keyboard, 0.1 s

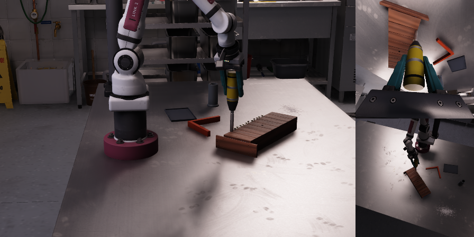R 172 445 1676, 16 93 34, -89 -1 45, 37. Camera 621, 0 30 95, 100 1 0

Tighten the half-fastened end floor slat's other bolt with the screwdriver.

> d1 r1 w1 x10
